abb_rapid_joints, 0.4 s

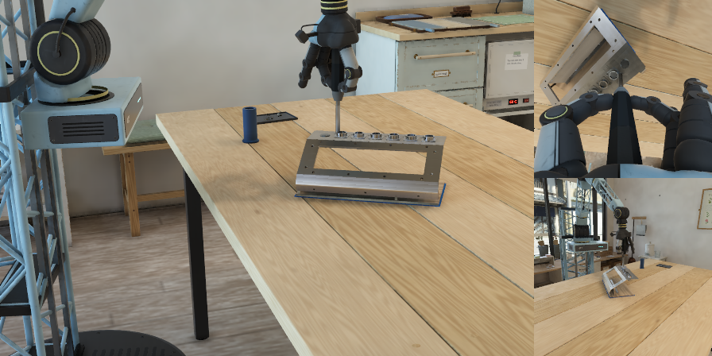R joints 12 23 24 115 -8 41 -99, 637 100 216, 4 7 -100, -43 90 4, 21, tips 0 -26 157, 30 106 171, 0 19 159, -30 94 176. Torso joints 465. Camera 408 -1680 579, 3 95 -31, 100 -4 -3
MoveAbsJ [11.6,22.8,23.7,115.0,-8.2,40.9,-99.1], vmax, fine, tool0;
g_MoveTo 21.3;
Set_thumb [0.0,-25.6,157.3];
Set_index [30.3,106.5,171.2];
Set_middle [0.0,19.0,159.5];
Set_ring [-30.3,94.4,176.2];
Set_torso [465.1];

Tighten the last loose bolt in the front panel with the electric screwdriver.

MoveAbsJ [11.5,23.0,23.6,115.2,-8.2,40.5,-99.1], vmax, fine, tool0;
g_MoveTo 6.5;
Set_thumb [0.0,-12.9,151.9];
Set_index [30.3,106.3,171.3];
Set_middle [0.0,-1.5,148.3];
Set_ring [-30.3,95.3,176.0];
